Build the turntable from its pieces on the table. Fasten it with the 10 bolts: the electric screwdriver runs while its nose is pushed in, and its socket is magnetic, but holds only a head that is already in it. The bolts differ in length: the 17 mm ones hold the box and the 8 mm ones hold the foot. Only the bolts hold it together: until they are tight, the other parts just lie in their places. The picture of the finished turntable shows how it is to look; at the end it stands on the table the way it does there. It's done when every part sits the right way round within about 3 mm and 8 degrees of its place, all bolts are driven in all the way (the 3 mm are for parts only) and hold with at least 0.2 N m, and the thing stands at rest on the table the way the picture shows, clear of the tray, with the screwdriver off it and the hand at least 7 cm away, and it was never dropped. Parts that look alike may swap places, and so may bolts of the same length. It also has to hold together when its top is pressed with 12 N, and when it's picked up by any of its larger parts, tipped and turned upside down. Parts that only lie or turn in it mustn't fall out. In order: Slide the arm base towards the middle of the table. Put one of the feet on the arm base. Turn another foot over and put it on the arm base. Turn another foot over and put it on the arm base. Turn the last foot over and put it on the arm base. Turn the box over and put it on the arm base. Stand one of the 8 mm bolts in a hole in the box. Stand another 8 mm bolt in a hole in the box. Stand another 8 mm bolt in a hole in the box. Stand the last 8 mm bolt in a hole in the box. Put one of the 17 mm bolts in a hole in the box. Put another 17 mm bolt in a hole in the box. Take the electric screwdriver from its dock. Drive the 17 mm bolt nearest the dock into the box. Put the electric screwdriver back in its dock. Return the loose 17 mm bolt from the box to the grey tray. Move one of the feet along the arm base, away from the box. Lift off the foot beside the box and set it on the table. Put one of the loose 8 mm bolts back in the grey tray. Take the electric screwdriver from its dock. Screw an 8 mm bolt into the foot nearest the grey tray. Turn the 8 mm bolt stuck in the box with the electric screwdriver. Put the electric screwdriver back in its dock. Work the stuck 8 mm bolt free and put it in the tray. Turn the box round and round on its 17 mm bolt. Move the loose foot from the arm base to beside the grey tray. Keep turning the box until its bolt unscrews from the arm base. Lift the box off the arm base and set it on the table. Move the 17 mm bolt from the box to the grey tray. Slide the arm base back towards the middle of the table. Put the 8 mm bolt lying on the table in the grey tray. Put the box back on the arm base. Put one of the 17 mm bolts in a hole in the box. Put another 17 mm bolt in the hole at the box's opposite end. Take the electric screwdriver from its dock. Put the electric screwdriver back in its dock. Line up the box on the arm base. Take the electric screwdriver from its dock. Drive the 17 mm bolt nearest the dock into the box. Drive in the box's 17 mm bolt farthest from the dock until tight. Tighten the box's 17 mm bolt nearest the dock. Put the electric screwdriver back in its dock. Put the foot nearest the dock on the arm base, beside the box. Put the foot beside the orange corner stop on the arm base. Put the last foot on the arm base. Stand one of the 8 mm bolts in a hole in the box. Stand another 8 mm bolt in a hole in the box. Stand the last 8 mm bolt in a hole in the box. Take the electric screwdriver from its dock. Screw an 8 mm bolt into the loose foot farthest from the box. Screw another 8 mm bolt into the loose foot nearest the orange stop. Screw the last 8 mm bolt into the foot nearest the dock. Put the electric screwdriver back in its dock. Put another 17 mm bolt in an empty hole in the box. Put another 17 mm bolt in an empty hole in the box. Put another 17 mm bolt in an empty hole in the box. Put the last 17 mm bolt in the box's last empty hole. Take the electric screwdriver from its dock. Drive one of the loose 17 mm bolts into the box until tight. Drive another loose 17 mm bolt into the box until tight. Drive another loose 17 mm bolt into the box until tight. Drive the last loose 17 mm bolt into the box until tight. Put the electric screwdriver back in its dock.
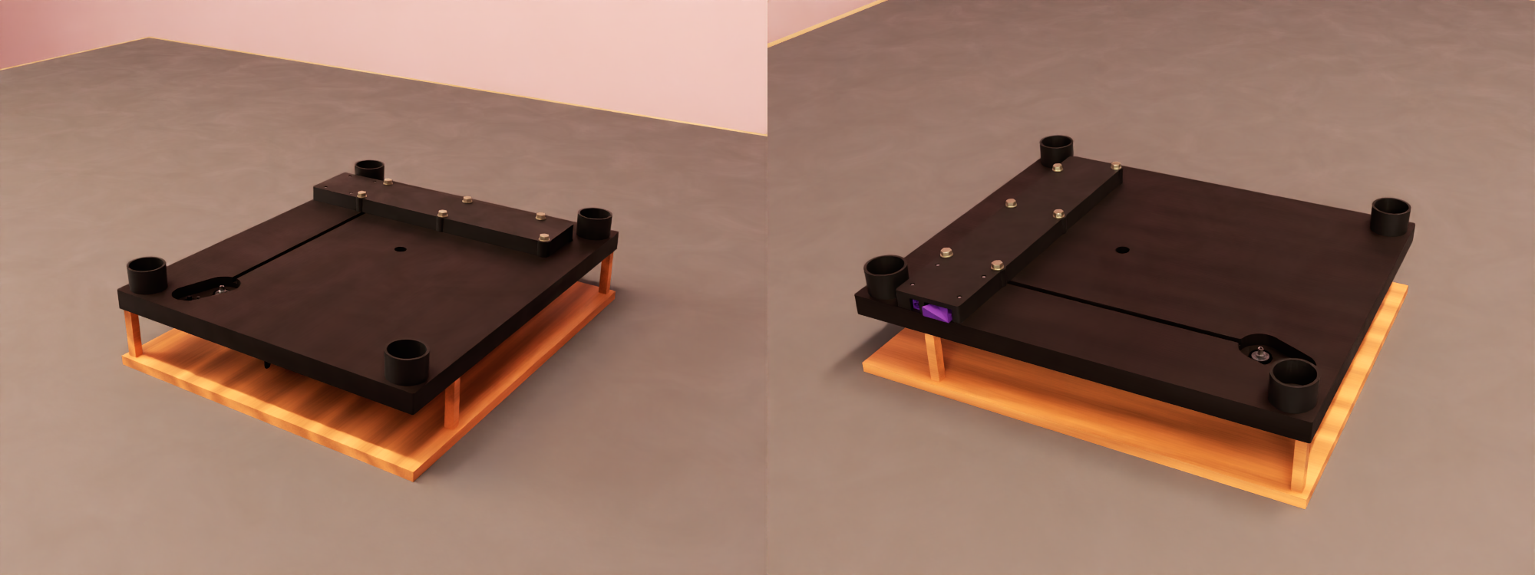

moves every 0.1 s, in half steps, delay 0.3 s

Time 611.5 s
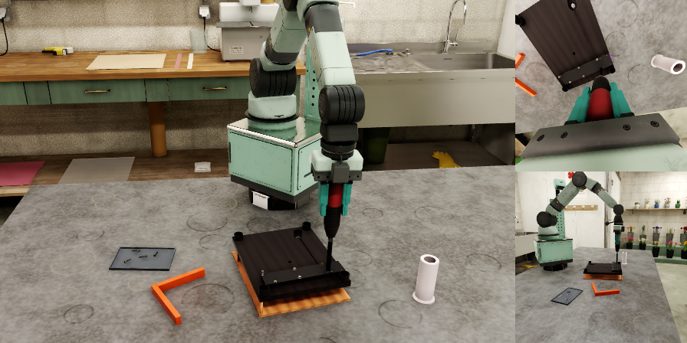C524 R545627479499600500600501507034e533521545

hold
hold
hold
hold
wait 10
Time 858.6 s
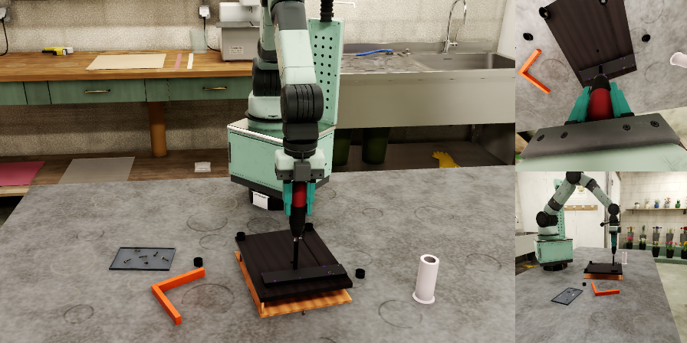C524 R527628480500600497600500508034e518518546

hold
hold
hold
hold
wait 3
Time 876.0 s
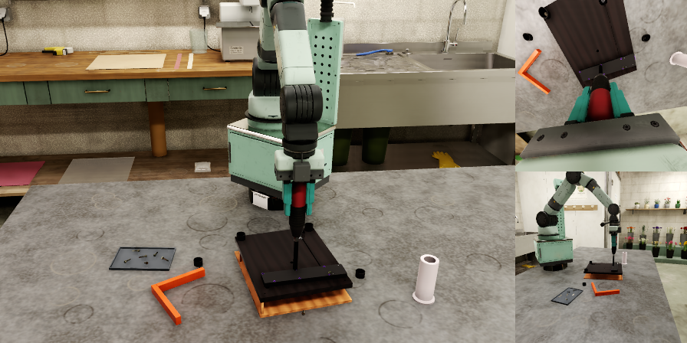C524 R526628480500600497600500508034e518518545

hold
hold
hold
hold
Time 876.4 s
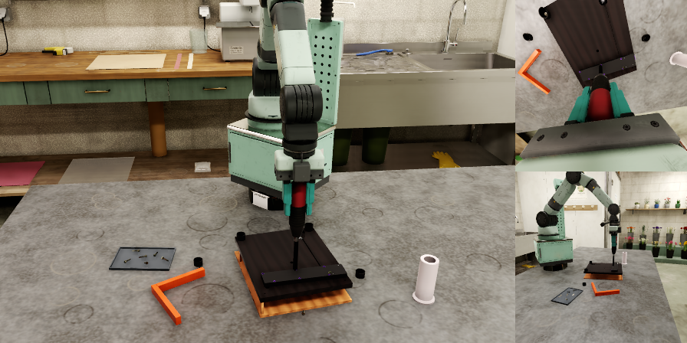C524 R526628480500600497600500508034e518518545

hold
hold
hold
hold
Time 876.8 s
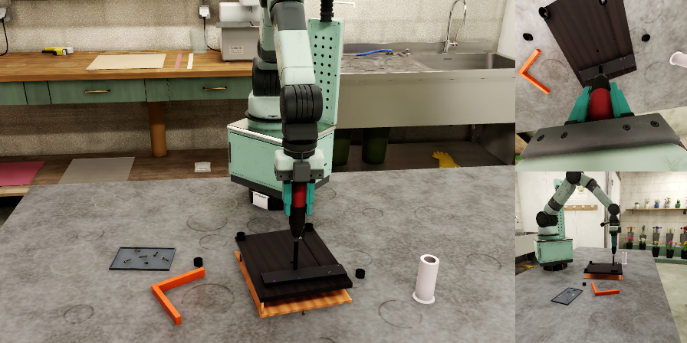C524 R526628480500600497600500508034e517518545

hold
hold
hold
hold
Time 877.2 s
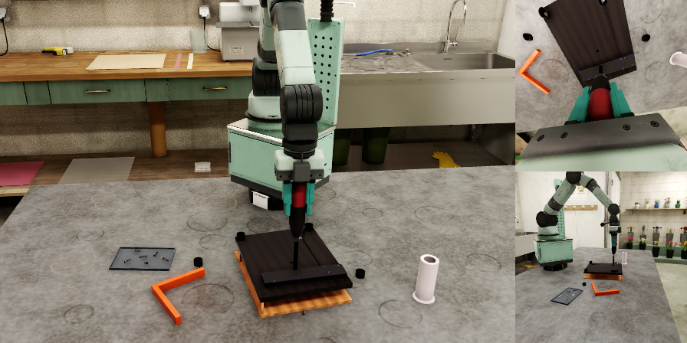C524 R526628480500600497600500508034e517518545

hold
R500496500
R500496500
R500504500
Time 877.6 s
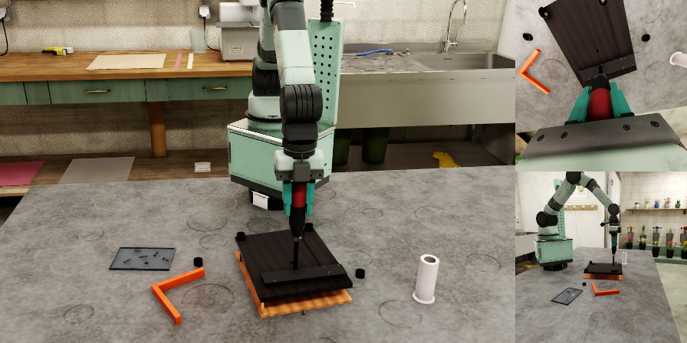C524 R526628480500600497600500508034e518518545

R500510500
R501514502
hold
R501508502
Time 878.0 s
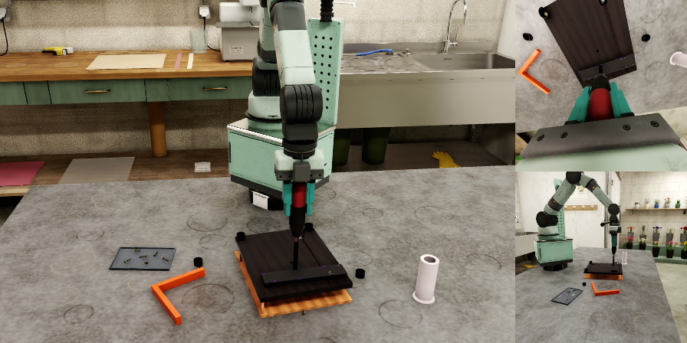C524 R526628480501600497600500508034e517518545

hold
hold
R501506502
hold
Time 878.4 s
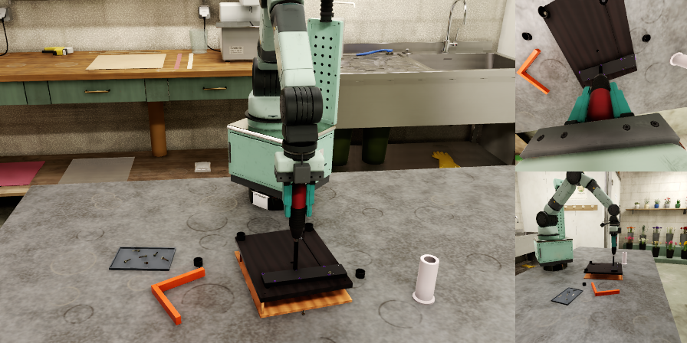C524 R527628480500600497600500508034e517518545

R500510500
R501508502
R501506502
hold
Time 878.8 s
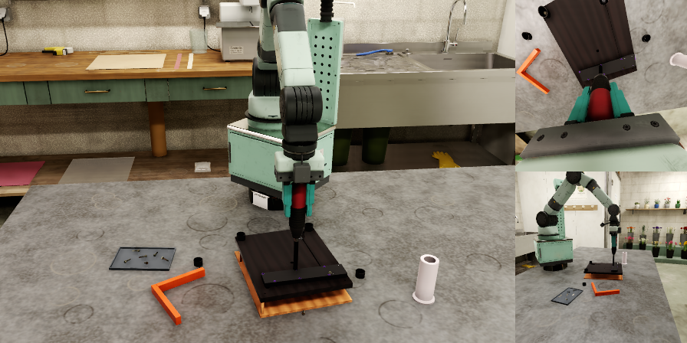C524 R526628480501600497600499508034e517518545

hold
hold
hold
hold
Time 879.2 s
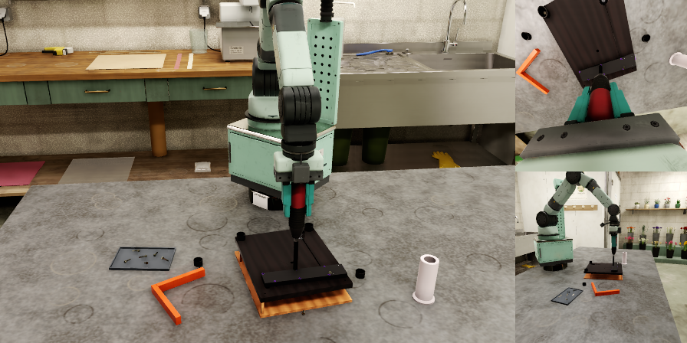C524 R526628480501600497600499508034e517518545

hold
hold
hold
hold
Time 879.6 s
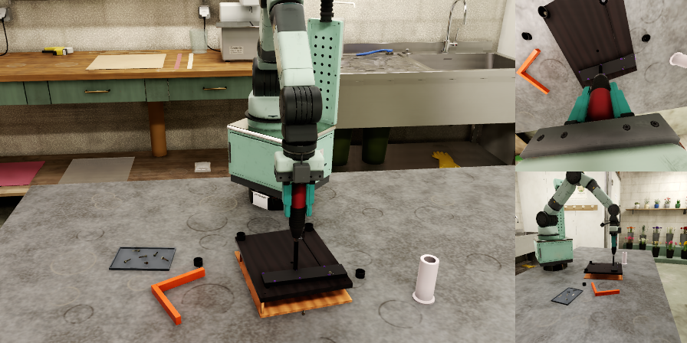C524 R526628480501600497600499508034e517518545

hold
hold
hold
hold
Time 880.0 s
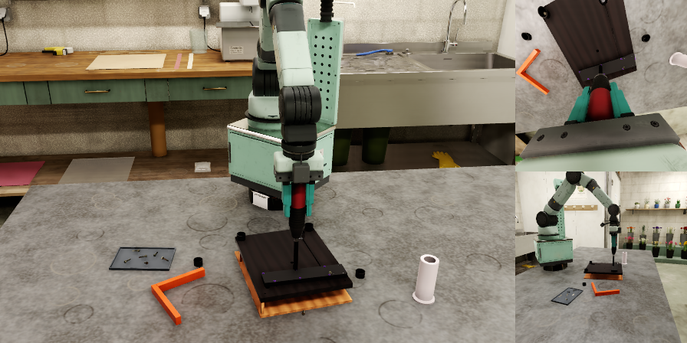C524 R526628480501600497600499508034e517518545

hold
hold
hold
hold
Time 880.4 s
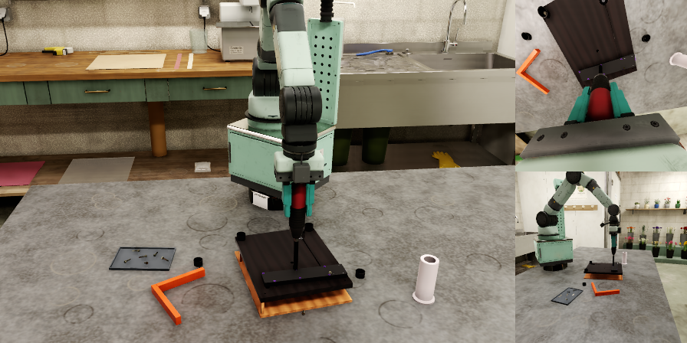C524 R526628480501600497600499508034e517518545

hold
hold
hold
hold
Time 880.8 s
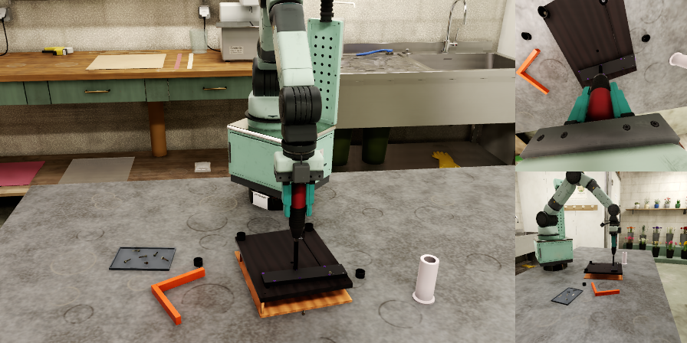C524 R526628480501600497600499508034e517518545

hold
hold
R498510501
R498506501
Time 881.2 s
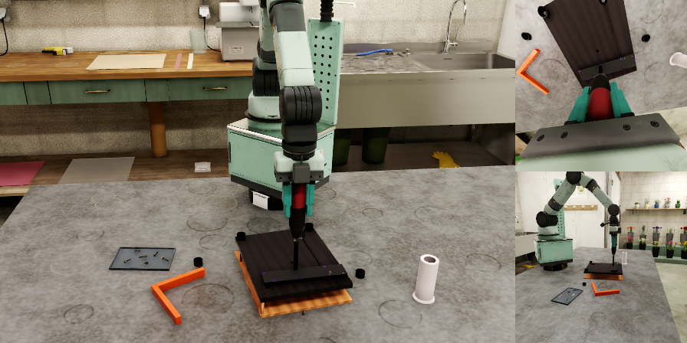C524 R526628480501600497600500509034e518518545

hold
hold
R501508502
hold
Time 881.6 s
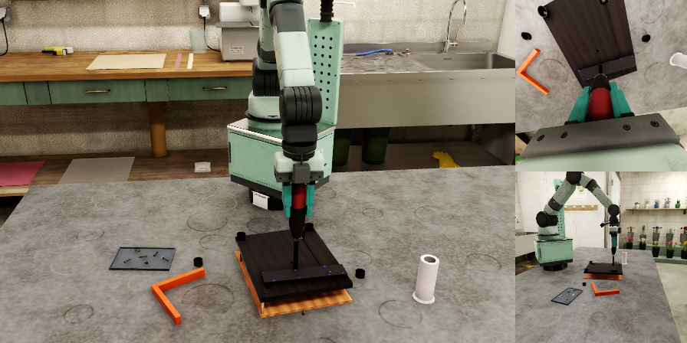C524 R526628480501600497600499508034e517518545

hold
hold
hold
hold
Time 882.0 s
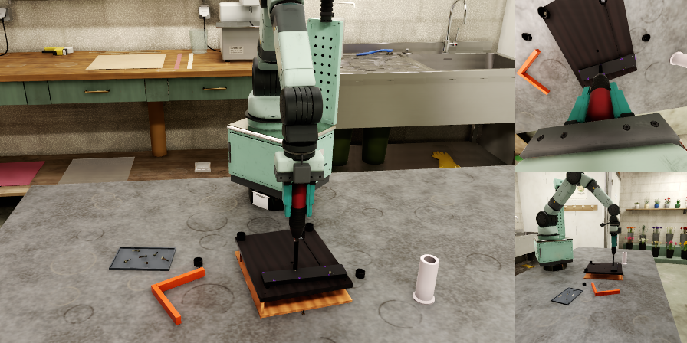C524 R527628480500600497600500508034e518518545

hold
hold
hold
hold
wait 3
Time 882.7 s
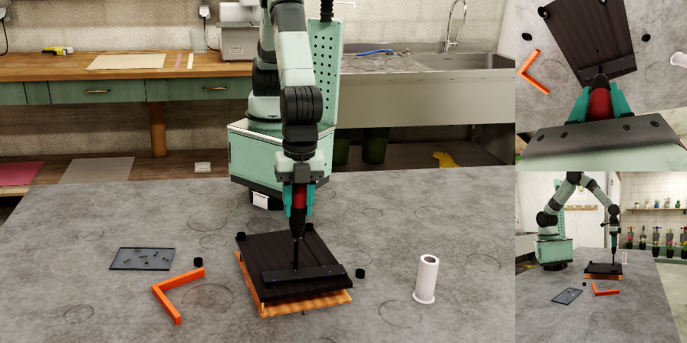C524 R527628480500600497600500508034e518518545

hold
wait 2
R498502501
R498498501
R500498500
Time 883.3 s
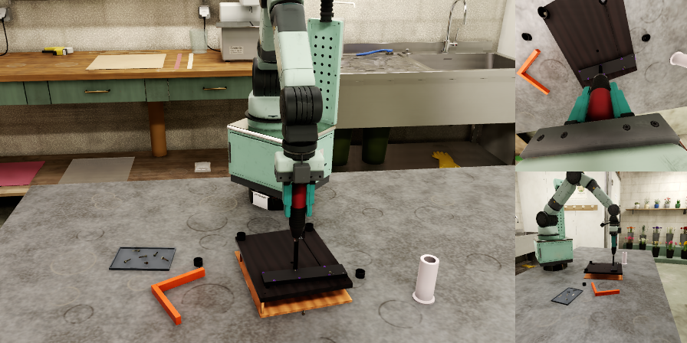C524 R527628480500600497600500508034e518518545

hold
R500502500
hold
hold
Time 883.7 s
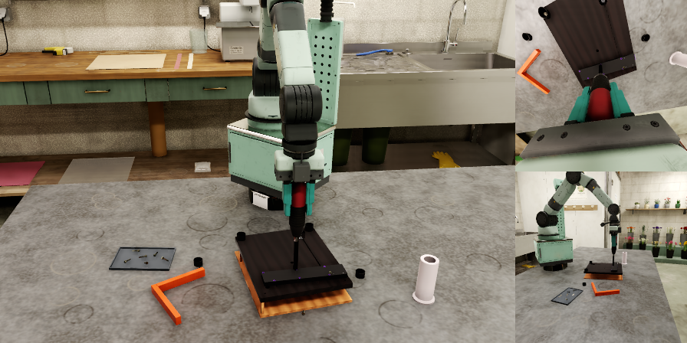C524 R527628480501600497600500508034e517518545

hold
hold
hold
hold
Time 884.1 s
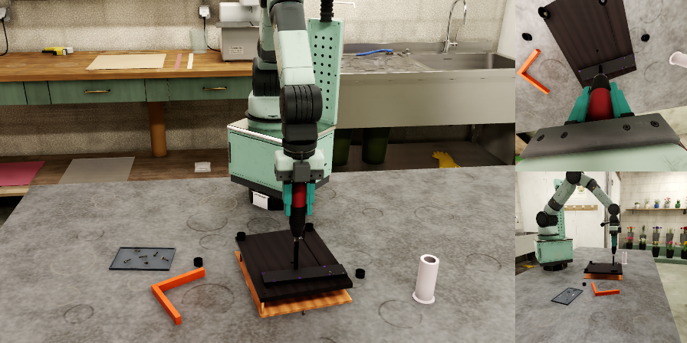C524 R527628480501600497600499507034e517518545

hold
hold
hold
hold
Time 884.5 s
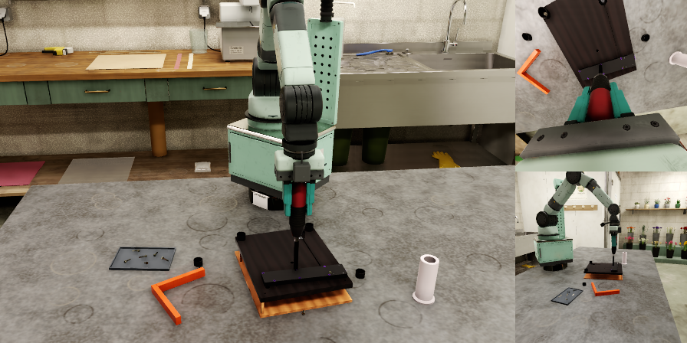C524 R527628480501600497600499507034e517518545

hold
hold
hold
hold
hold
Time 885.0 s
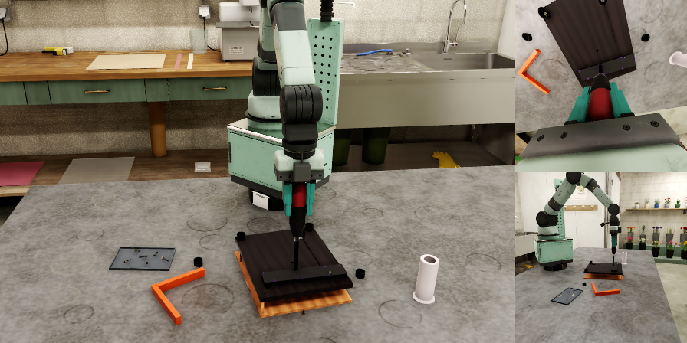C524 R527628480501600497600499508034e517518545

hold
hold
hold
hold
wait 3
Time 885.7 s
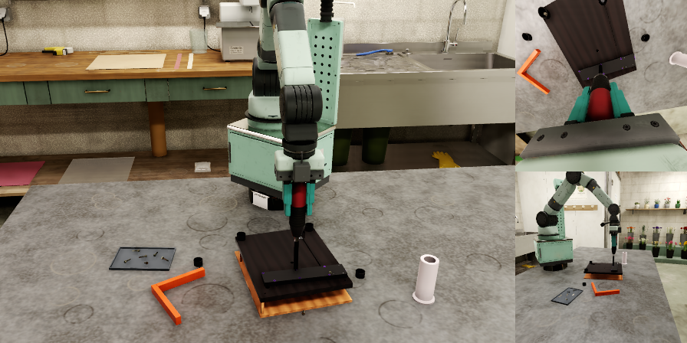C524 R527628480501600497600499508034e517518545

hold
hold
hold
hold
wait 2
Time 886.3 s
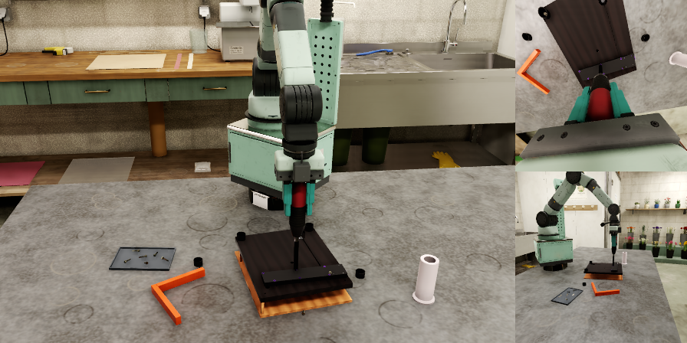C524 R527628480501600497600499508034e517518545

hold
hold
hold
hold
